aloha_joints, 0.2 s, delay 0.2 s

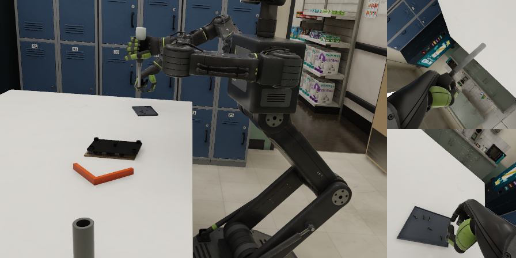R joints 23 108 -50 106 95 -24 13, 386 -518 81, 1 7 -100, 100 -10 0, 1, tips 17 35 106, 18 59 108, 6 43 74, -10 40 66, -21 39 60. L joints 91 -5 -86 103 10 -94 -9, 502 -135 321, 92 38 -5, -37 91 17, 0, tips 36 -65 102, 20 -37 69, 5 -36 69, -9 -31 66, -21 -29 65. Torso joints 338. Base. Camera 553 1269 507, -22 -92 -31, -98 21 7
[1.595, -0.088, -1.497, 1.790, 0.175, -1.638, -0.156, 0.00, 0.036, -0.065, 0.102, 0.020, -0.037, 0.069, 0.005, -0.036, 0.069, -0.009, -0.031, 0.066, -0.021, -0.029, 0.065, 0.400, 1.877, -0.876, 1.852, 1.657, -0.416, 0.234, 0.01, 0.017, 0.035, 0.106, 0.018, 0.059, 0.108, 0.006, 0.043, 0.074, -0.010, 0.040, 0.066, -0.021, 0.039, 0.060, 0.338, 0.000, 0.000, 0.000]

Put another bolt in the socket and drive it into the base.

[1.595, -0.088, -1.492, 1.790, 0.180, -1.638, -0.157, 0.00, 0.034, -0.070, 0.099, 0.022, -0.046, 0.056, 0.006, -0.043, 0.057, -0.010, -0.042, 0.049, -0.023, -0.040, 0.046, 0.487, 1.799, -1.032, 1.807, 1.939, -0.366, -0.118, 0.01, 0.017, 0.036, 0.106, 0.018, 0.058, 0.108, 0.006, 0.043, 0.074, -0.010, 0.040, 0.066, -0.021, 0.039, 0.060, 0.338, 0.000, 0.000, 0.000]
